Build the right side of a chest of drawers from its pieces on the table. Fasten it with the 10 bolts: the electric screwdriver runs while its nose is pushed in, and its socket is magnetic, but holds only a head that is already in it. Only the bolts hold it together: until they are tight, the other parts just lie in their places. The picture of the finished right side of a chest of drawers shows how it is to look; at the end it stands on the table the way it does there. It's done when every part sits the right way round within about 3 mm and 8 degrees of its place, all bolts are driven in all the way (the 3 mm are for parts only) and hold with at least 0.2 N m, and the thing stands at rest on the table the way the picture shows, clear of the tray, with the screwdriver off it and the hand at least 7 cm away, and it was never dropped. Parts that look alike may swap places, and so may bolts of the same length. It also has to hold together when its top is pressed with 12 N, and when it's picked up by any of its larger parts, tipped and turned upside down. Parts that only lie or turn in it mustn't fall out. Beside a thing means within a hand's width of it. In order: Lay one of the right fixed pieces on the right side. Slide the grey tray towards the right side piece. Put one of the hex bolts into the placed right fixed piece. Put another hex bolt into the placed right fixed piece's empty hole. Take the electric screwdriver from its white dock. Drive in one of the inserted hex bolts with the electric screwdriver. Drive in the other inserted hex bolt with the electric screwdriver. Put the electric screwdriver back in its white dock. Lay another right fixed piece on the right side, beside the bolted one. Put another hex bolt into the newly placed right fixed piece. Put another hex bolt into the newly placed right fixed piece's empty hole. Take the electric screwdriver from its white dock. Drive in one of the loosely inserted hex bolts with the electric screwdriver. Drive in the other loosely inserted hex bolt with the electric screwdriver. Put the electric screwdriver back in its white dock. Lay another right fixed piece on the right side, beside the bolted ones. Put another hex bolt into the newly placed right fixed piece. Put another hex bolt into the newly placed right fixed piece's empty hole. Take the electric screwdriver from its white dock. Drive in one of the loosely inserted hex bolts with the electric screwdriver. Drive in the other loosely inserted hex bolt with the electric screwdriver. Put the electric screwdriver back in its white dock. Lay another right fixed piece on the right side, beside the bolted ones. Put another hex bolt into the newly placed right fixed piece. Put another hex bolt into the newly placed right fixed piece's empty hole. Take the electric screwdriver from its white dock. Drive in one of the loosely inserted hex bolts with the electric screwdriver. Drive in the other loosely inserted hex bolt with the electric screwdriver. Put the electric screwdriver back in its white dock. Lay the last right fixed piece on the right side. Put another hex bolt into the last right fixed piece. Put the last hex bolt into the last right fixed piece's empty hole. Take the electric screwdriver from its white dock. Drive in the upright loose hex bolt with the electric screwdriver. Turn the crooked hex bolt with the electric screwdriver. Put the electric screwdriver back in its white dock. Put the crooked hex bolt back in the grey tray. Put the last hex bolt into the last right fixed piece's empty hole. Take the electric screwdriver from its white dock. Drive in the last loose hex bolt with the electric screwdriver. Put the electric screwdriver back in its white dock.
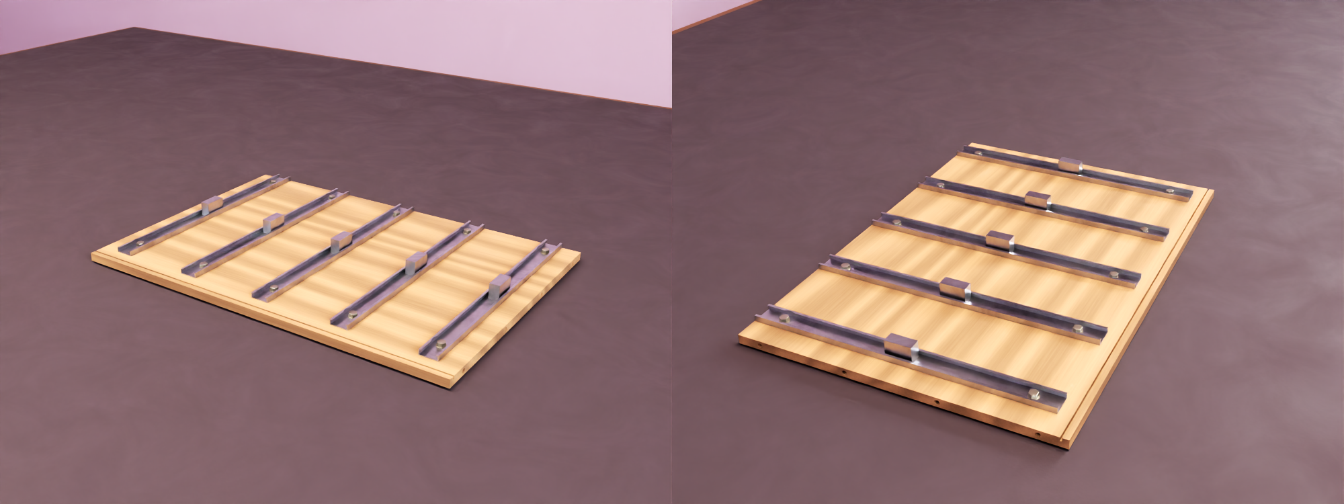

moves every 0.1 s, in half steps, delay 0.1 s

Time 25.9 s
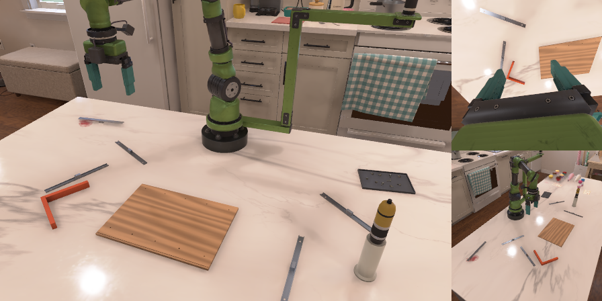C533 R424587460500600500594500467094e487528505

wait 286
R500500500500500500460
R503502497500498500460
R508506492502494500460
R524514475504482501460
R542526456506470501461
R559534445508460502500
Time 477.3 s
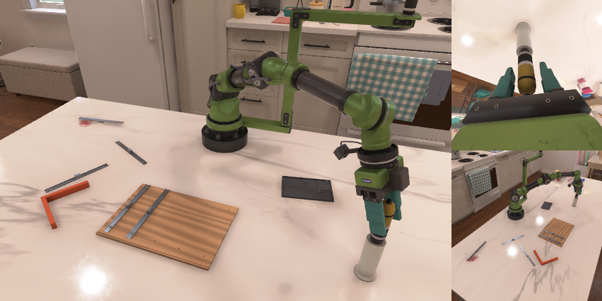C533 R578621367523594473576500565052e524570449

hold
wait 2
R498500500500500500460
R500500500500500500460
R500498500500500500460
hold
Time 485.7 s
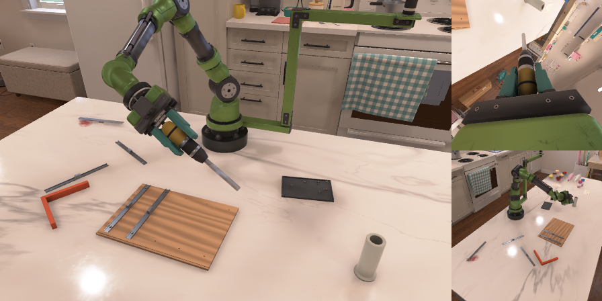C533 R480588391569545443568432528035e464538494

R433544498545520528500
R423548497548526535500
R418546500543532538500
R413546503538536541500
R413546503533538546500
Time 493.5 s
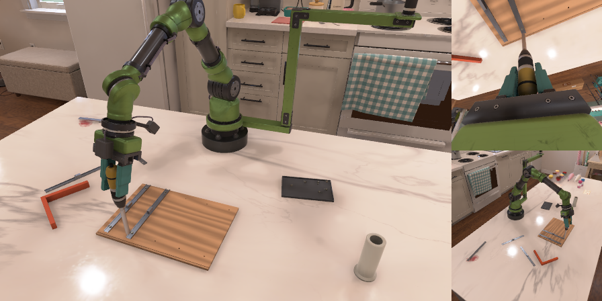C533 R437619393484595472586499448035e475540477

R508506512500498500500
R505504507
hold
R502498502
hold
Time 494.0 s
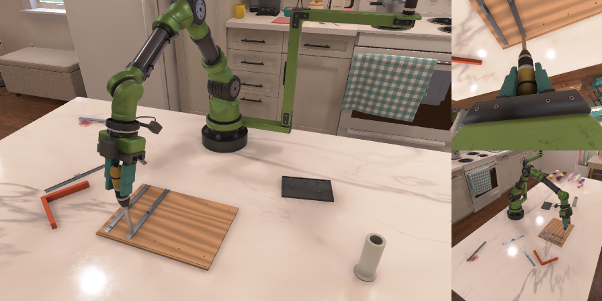C533 R439620395484595472586499450035e476539479

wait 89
R500500502
hold
hold
hold
hold
hold
hold
hold
hold
hold
hold
hold
hold
hold
hold
hold
hold
hold
hold
hold
hold
hold
hold
hold
hold
hold
hold
hold
hold
hold
hold
hold
hold
hold
hold
hold
hold
hold
hold
hold
hold
hold
hold
hold
hold
R500502500
R498504500
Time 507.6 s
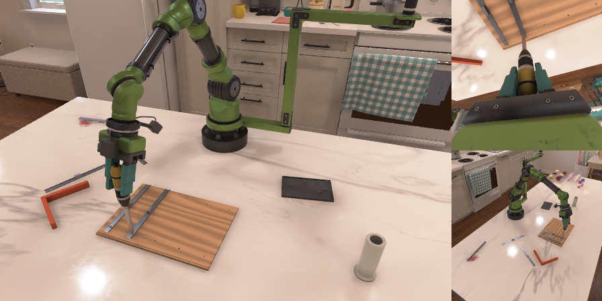C533 R439620395484595472586499450035e476539479

R498504500
hold
hold
R502500500
hold
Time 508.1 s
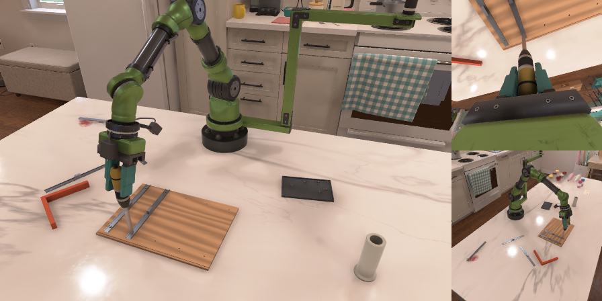C533 R438621395484595472586499450035e476539478

hold
hold
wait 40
R500498502
hold
hold
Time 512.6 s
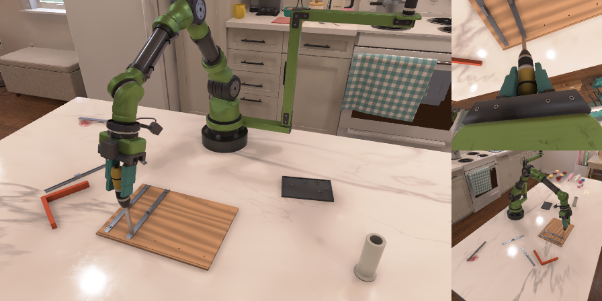C533 R439621395484595472586499450035e476539479

hold
R500500500
hold
hold
hold
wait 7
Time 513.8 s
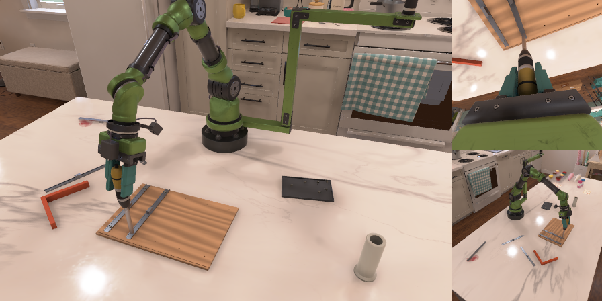C533 R439621395484594471586499450035e476539479

hold
hold
hold
hold
hold
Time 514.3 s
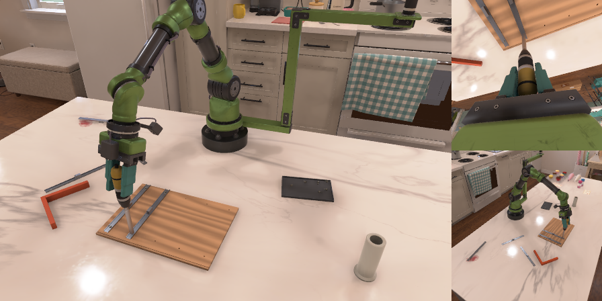C533 R439621395484595471586499450035e476539479

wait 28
R500500500
R500502500
R500504500
R498508500
R498512502
R500512502
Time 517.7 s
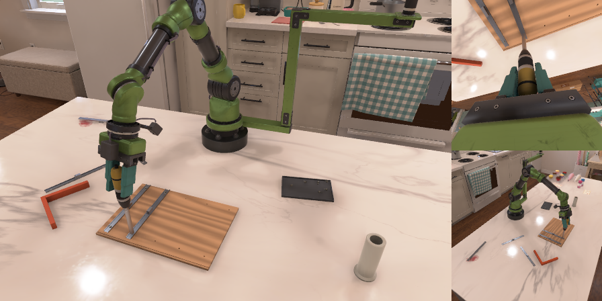C533 R439621395484595472586499450035e476539479

R500512502
R500512500
hold
hold
hold
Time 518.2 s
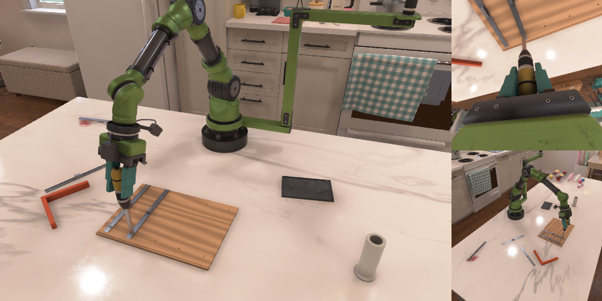C533 R439622395484595472586499450035e476539478

hold
hold
hold
R498512500
R500512502
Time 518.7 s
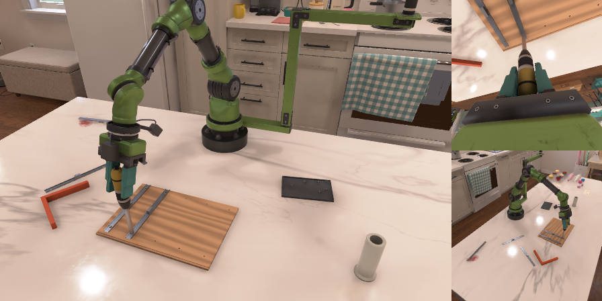C533 R439622395484595472586499450035e476539478

hold
hold
hold
R500512502
hold
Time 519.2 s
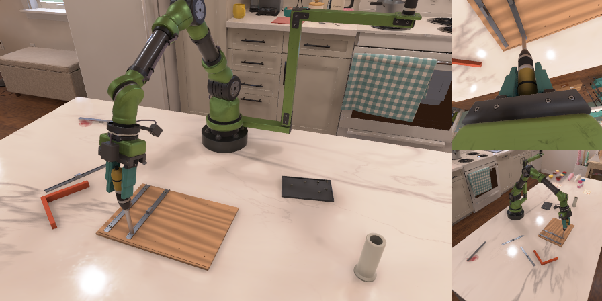C533 R439622395484595471586499450035e476539478

R500512500502500500500
hold
hold
hold
hold
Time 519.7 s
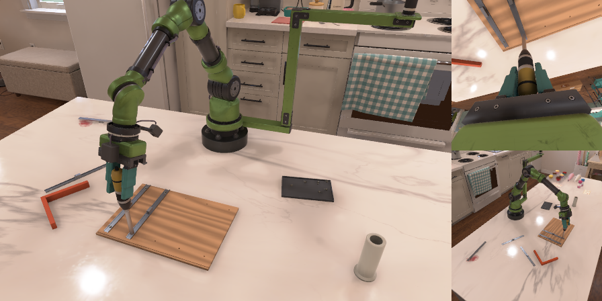C533 R439623395484595472587500450035e476539478

hold
hold
hold
R500510502
hold
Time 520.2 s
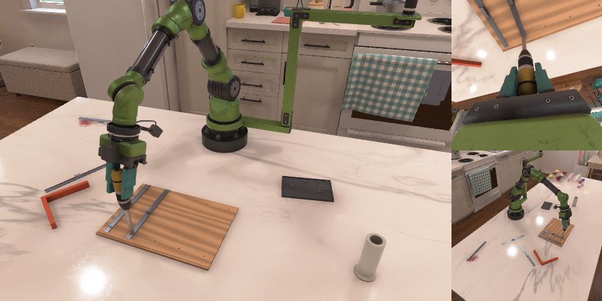C533 R439623395484595472587500450035e476539478

hold
hold
hold
hold
hold
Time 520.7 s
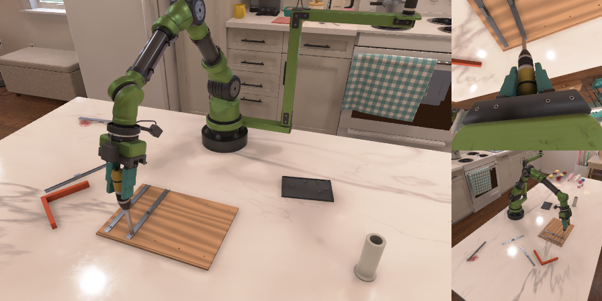C533 R439623395484595472587499450035e476539478

hold
R500506502
R499500504
R502498509495500503500
R504500517489500506500
R507500524482500508500
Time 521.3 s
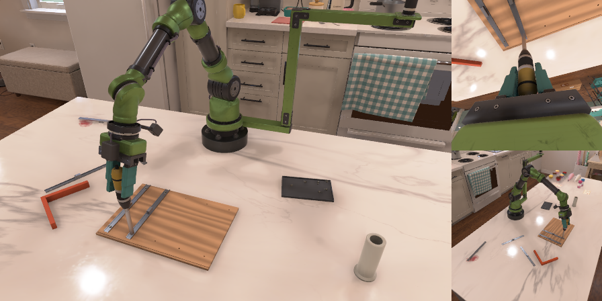C533 R439622396483594470587499450035e476538480

R510502531477500509500
R511504533477500509500
R511506533479500510500
R512506531482500508500
R510506529482500508500
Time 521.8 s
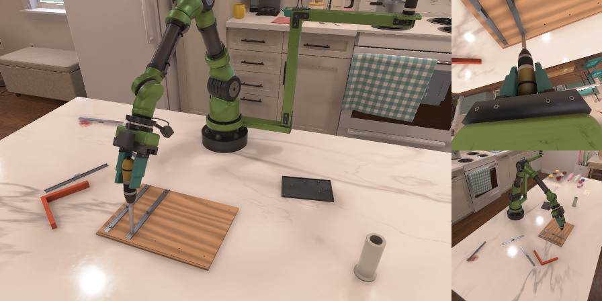C533 R441622403476583449587495451035e482532492

R509504524486500507500
R508502518491500504500
R505500513493500503500
R504496509496500501500
R500486500500500500500
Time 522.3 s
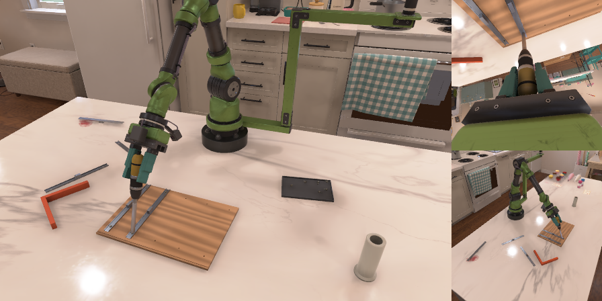C533 R444623409471573438587493452035e485530498

R499480496502500498500
R501476504505502497500
R507478516507502495500
R509482526511504494500
R509488535516506493500
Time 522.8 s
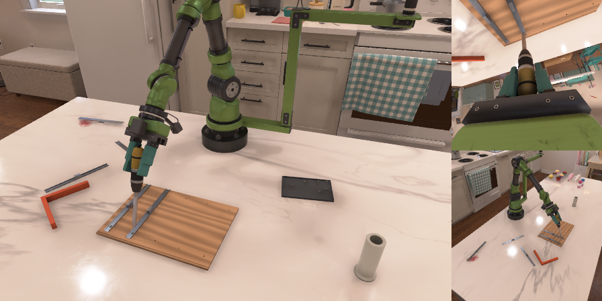C533 R444619411472576441587493451035e487529501

R512492539518506492500
R513494544521506490500
R512496546521508490500
R512496546521508490500
R513496542520506492500
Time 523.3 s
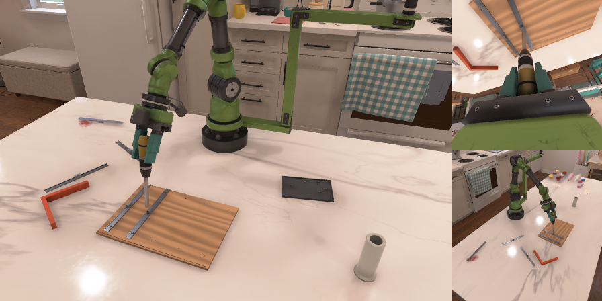C533 R448617422476587457583495444035e493528506

R512498538520506492500
R510504531516506493500
R509512526511506494500
R506512518509502498500
hold
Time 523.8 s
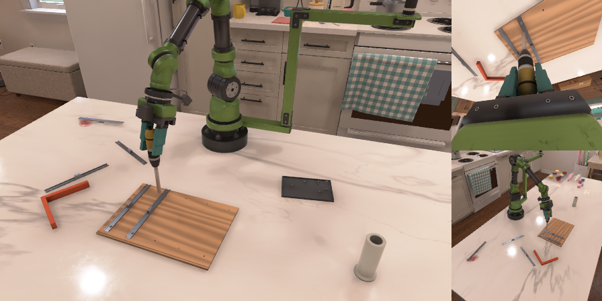C533 R451618431480594472579499439035e495527508

R500500500500500500500
hold
hold
hold
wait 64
R503500503
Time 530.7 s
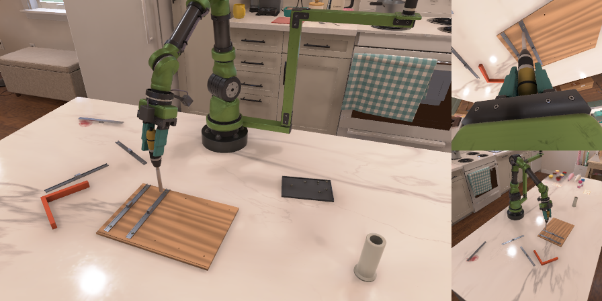C533 R451619432480594474579500439035e495527507

R510502508
R514504511500498502500
R516506512
R512504509
hold
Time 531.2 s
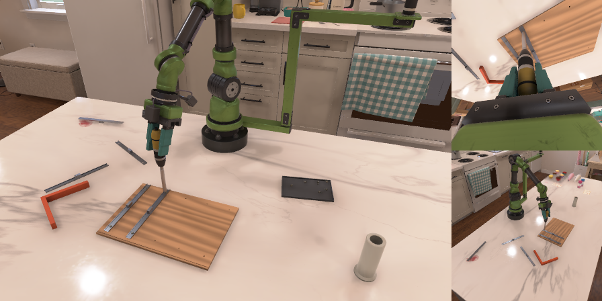C533 R454620435479594473580500440035e497527509

hold
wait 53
R500498498
R499498496
hold
hold
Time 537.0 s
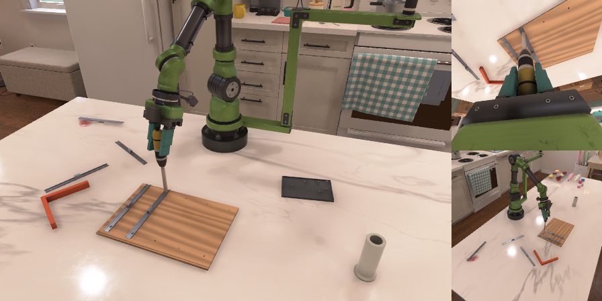C533 R454620434480594473580500440035e498527509

hold
hold
hold
hold
hold
hold
hold
hold
hold
hold
hold
hold
hold
hold
hold
hold
hold
hold
hold
hold
hold
hold
hold
hold
hold
hold
hold
hold
hold
hold
hold
hold
hold
hold
hold
hold
hold
hold
hold
hold
hold
hold
hold
hold
hold
hold
hold
R500500502
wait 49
R500500500
R500504500
R500506500
hold
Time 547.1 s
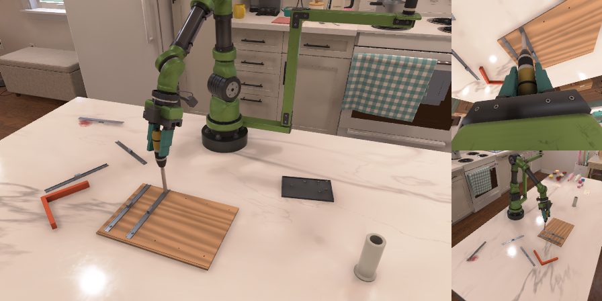C533 R454621435480594473580500440035e497527509

R498500500
hold
hold
hold
hold
hold
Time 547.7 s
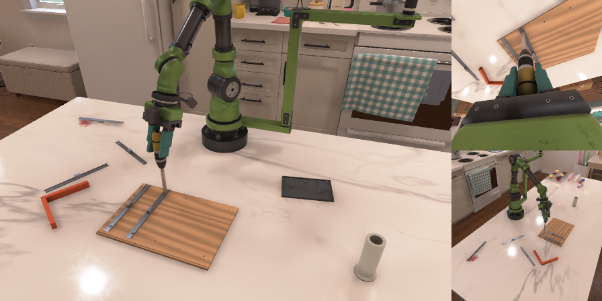C533 R454621434480594473580500440035e497527509

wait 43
R500500500
R500502500
R500506500
R502510500
R502512500
R502512502
R500510502
hold
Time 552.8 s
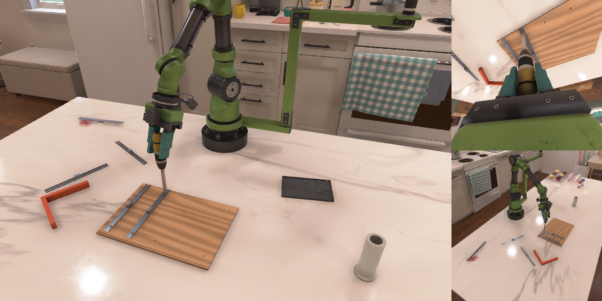C533 R454622434479594473580500440035e497527508

hold
R500510502
hold
hold
hold
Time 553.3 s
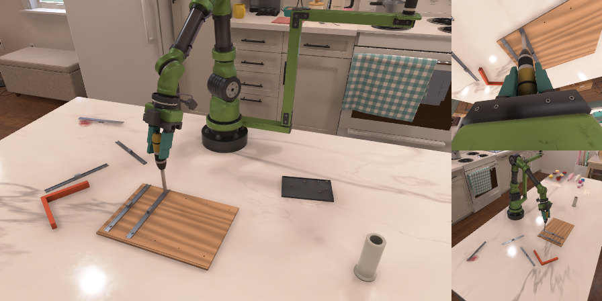C533 R454622434480594473580500440035e496527508

hold
hold
R502510500
hold
hold
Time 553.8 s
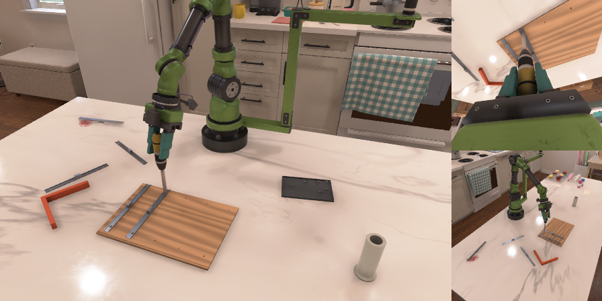C533 R454622434480594473580500440035e496527508

hold
hold
R500510502
hold
hold
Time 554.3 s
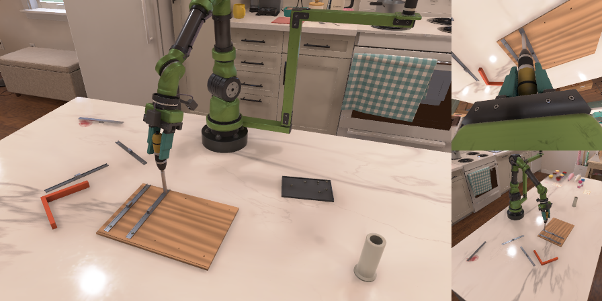C533 R454623434480594474580500440035e496527508

hold
hold
hold
R502508502
hold
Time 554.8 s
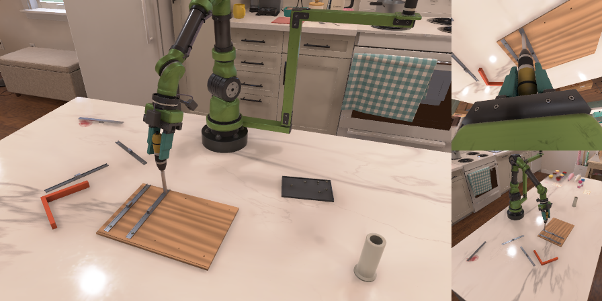C533 R454623434480594473580500440035e496527508

hold
hold
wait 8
R502506502
R502500502
R499498496504500499500
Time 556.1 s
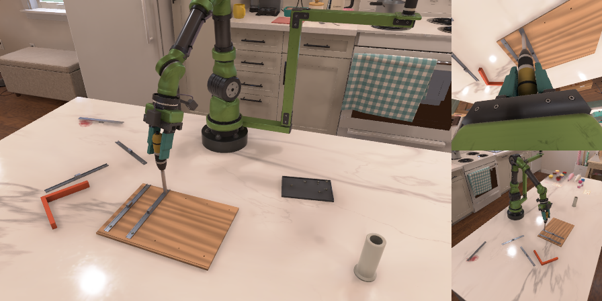C533 R454623434479594473580500440035e496527508

R495500487511500496500
R490504479518502494500
R488506473521502490500
R488508469523500491500
R488510469523500491500
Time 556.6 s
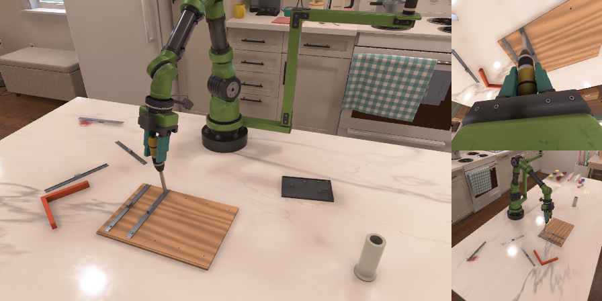C533 R452622430484598486580504440035e489529501

R488510471521500490500e444526447
R488510473518500492500
R491510476516500493500
R492508480513500495500
R495504487507500495500
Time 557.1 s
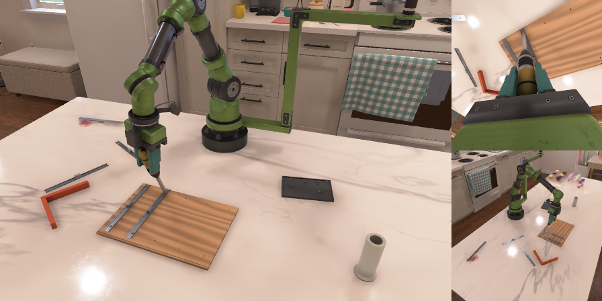C533 R449625423493599508580511441035e475536486

R496498491502500498500
R499490494500500500500
R500484500498500500500
R502480502
R502482500
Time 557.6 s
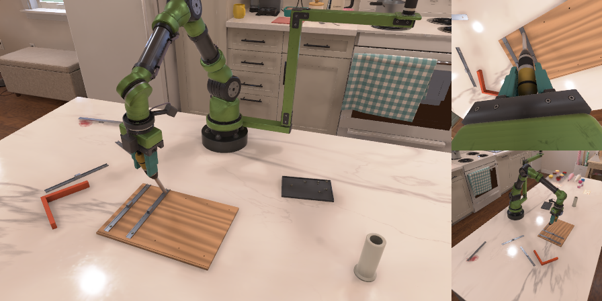C533 R448624421495599512580511442035e473538483

R510478490498496502500
R526470477496488501500
R548466459492480500500
R568470441488472499500
R583472432486466499500
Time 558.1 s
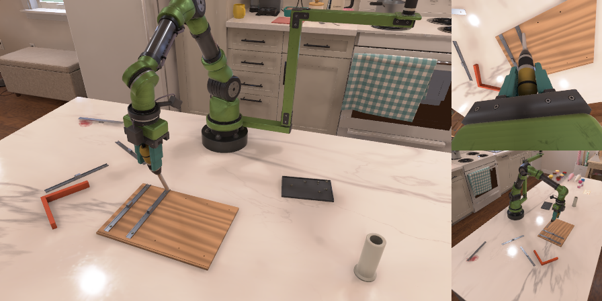C533 R454617417493599507585510448035e476536484

R589472430486464497500
R591472432486464497500
R594474437484466497500
R596474443484468499500
R599474448486468499500
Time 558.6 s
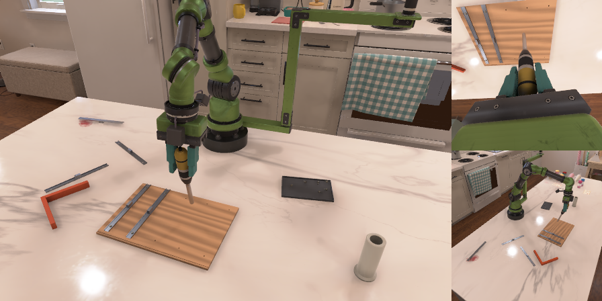C533 R478610398495600492597503477035e481537479

R601474451486466497500e511512476
R601476451486468497500
R603476453486468497500
R606478458486468497500
R607478462486470497500
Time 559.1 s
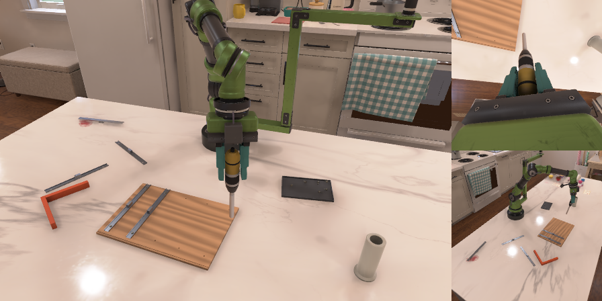C533 R506603385501598479600500508035e486540472

R610478467487470495500
R611476469489470495500
R612474474488470497500
R613474478486472497500
R613476482487472495500
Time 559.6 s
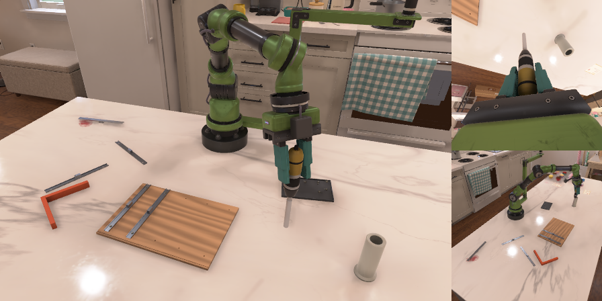C533 R536597376512595470593500536035e495545463

R612476484487472495500
R612476486487472495500
R606484491489474495500
R594498492491478496500
R570522491496484499500
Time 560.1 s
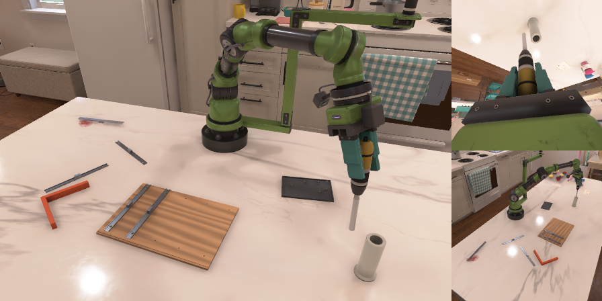C533 R566592372524590464581502558035e510553456

R539552488502490502500
R519574486507496504500
R511582486511500505500
R511580488511500505500
R509572488509500506500
